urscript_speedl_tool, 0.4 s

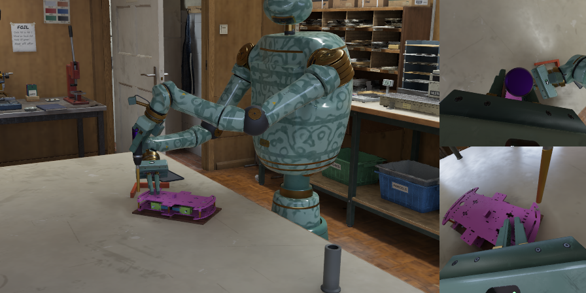R -218 563 1750, 20 55 -81, -97 0 -24, 9. L -269 400 1704, -49 85 19, 36 0 93, 31. Base. Camera 626, 0 23 97, 100 -1 0

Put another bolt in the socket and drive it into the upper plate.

speedl(in_tool([0.018, -0.014, -0.067, 0.06, -0.09, -0.48]), a=5) # right
rq_move(232) # right
speedl(in_tool([-0.020, 0.025, -0.016, 0.05, 0.01, -0.20]), a=5) # left
rq_move(255) # left
set_base([0.000, 0.000, 0.000])
